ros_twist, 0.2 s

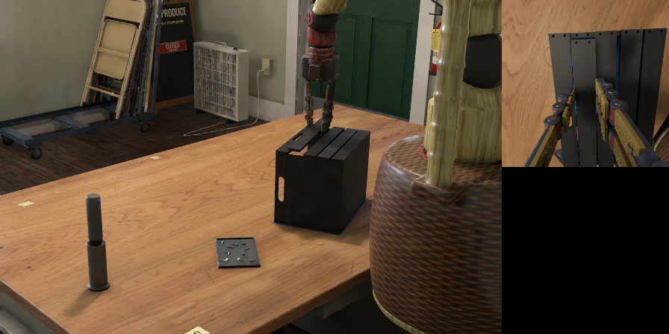R 557 -164 237, 2 -3 -100, -92 -39 -1, 30. Base. Camera -644 1264 778, 67 -66 -34, -70 -72 1

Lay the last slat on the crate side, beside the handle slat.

twist: {linear: {x: 0.013, y: -0.034, z: -0.034}, angular: {x: -0.02, y: -0.07, z: 0.05}}
gripper: {position: 0.020}
cmd_vel: {linear: {x: 0.000, y: 0.000}, angular: {z: 0.00}}
